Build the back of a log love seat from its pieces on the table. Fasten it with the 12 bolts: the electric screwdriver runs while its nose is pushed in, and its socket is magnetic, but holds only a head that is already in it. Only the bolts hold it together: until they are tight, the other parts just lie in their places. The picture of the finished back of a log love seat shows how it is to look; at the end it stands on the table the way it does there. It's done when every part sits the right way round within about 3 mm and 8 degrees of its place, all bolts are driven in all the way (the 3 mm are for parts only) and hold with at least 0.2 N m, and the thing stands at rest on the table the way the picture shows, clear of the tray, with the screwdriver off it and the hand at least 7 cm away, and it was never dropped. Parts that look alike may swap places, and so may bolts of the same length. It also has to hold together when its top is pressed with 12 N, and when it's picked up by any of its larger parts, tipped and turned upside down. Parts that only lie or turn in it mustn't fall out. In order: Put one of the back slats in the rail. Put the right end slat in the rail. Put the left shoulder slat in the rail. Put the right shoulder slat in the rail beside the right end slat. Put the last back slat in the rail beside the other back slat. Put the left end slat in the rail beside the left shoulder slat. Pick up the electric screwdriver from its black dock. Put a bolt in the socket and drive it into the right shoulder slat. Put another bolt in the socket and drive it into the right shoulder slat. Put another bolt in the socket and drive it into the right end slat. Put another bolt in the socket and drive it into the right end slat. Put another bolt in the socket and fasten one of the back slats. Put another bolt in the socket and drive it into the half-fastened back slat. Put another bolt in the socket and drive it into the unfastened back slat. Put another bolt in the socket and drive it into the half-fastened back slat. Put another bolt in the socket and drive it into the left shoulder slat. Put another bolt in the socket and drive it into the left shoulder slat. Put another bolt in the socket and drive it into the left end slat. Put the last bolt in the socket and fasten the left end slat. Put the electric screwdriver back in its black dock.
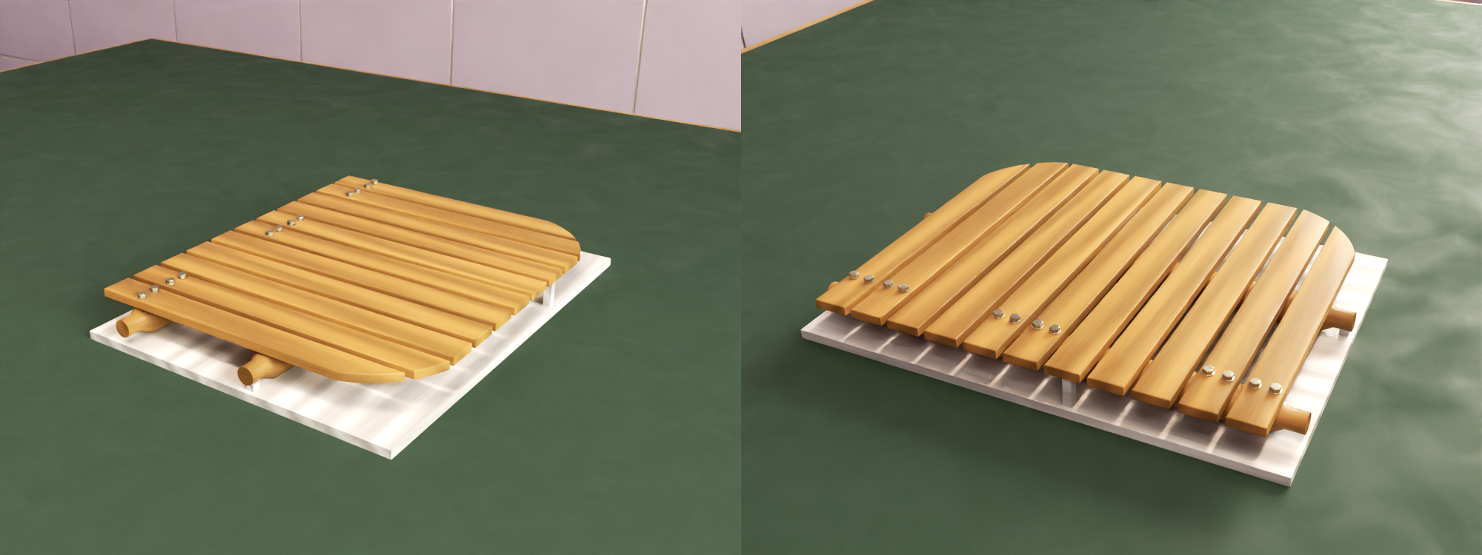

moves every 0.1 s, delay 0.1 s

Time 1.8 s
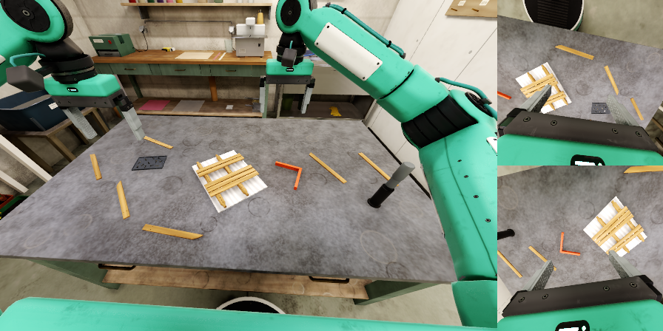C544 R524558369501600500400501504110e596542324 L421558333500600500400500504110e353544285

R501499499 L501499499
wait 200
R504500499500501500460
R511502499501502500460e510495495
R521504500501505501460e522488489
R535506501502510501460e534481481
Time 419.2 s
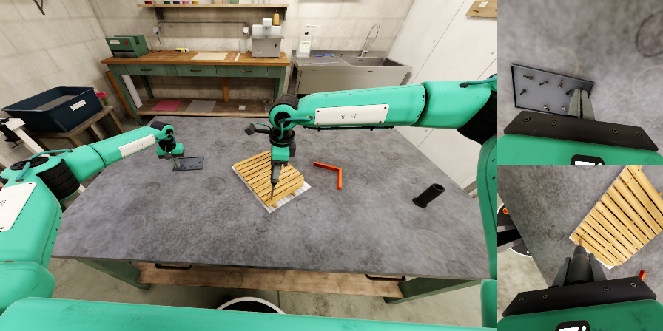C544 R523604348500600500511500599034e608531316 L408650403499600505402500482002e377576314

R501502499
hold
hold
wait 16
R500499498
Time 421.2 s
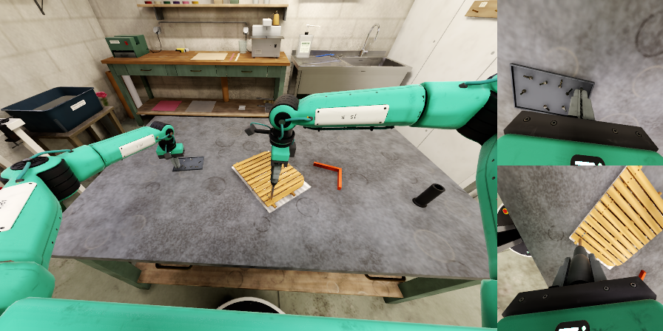C544 R523604348500600500511500599034e608531316 L408650403499600505402500482002e378576314

R500497498
R501497498
R501496499
R500498499
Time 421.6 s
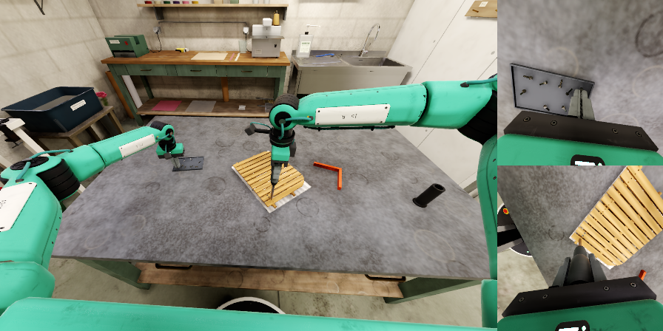C544 R523603348500600500511500599034e608531316 L408650403499600505402500482002e377576314

hold
R500500499
R501501499
hold
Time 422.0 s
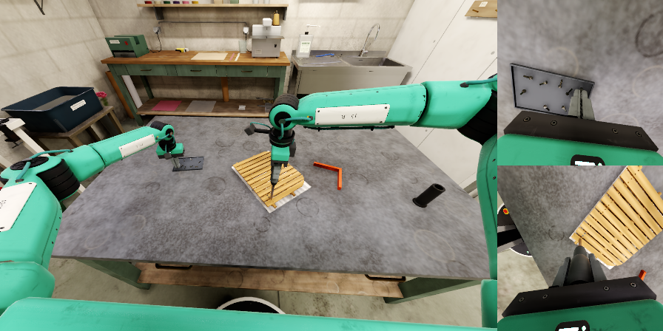C544 R522604348500600500511500599034e608531316 L408650403499600505402500482002e377576314

R501501499
hold
R501502499
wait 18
R501499500
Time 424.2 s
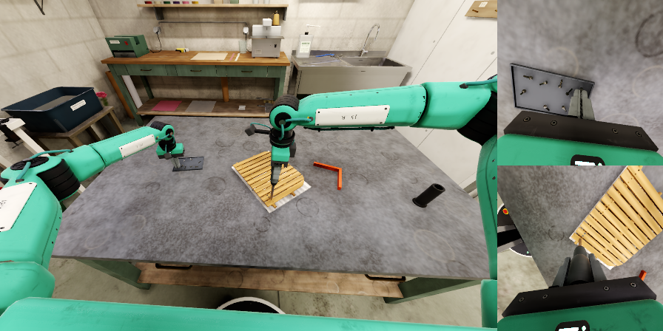C544 R523604348500600500511500599034e608531316 L408650403499600505402500482002e378576314

R501497500
R501497499
R500496499
R500497499
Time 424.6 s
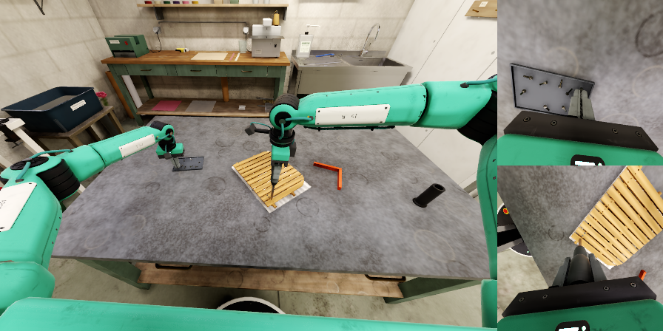C544 R523603348500600500511500599034e608531316 L408650403499600505402500482002e377576314

R501499499
R501501499
R501501499
R500500499
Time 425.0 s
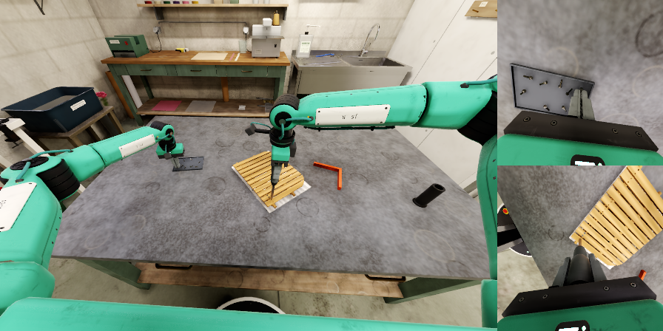C544 R523604348500600500511500599034e608531316 L408650403499600505402500482002e377576314

R500500499
R500501499
hold
hold
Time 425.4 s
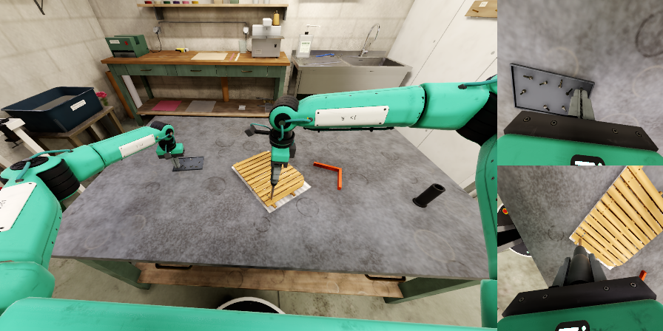C544 R523605348500600500511500599034e608531316 L408650403499600505402500482002e377576314

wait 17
R501500499
hold
R501501499
R500501499
R500501499
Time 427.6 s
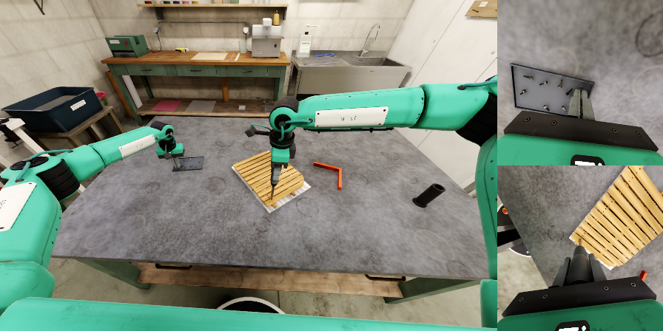C544 R523605348500600500511500599034e608532316 L408650403499600505402500482002e377576314

R500500499
R501500499
hold
hold
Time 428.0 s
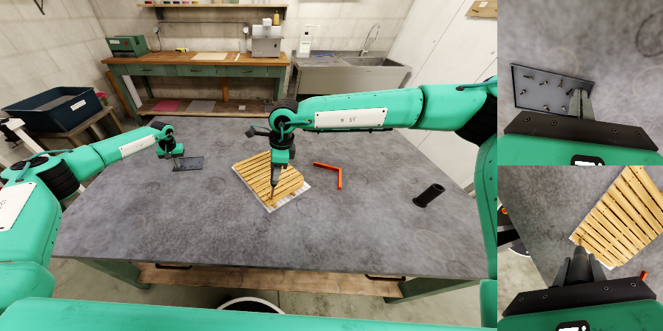C544 R523606348500600500511500599034e608532316 L408650403499600505402500482002e377576314

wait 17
R500501499 L501498499
R500502499 L503492498500499499500
R500503499 L510486495500496496500
R501503499 L523484490499491489500
